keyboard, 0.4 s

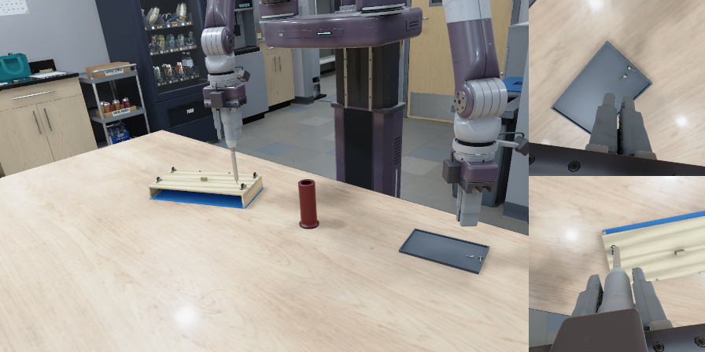R -117 286 980, -1 100 -1, -93 0 38, 36. L 341 398 658, 0 100 0, -10 0 -99, 8. Base. Camera 487, -4 39 92, 99 10 0

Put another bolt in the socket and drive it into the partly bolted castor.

R> x36 L> d1 f4 e27
